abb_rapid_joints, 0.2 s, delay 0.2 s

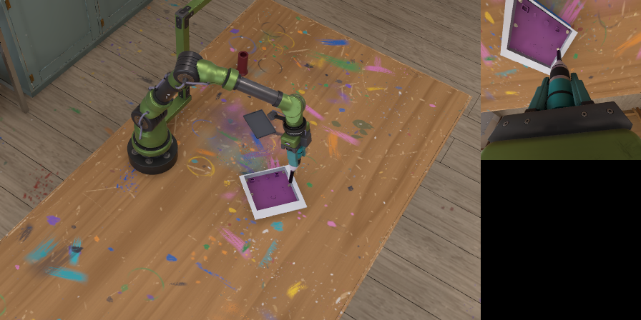R joints -3 23 23 91 -33 67 10, 457 154 189, 21 1 -98, -3 100 0, 39. Camera 841 -889 1657, -29 51 -81, 83 56 6
MoveAbsJ [-2.8,23.0,22.7,90.6,-33.2,67.2,9.6], vmax, fine, tool0;
g_MoveTo 38.7;

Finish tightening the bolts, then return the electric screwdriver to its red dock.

MoveAbsJ [-2.7,23.2,22.6,90.6,-33.2,66.8,9.6], vmax, fine, tool0;
g_MoveTo 29.1;
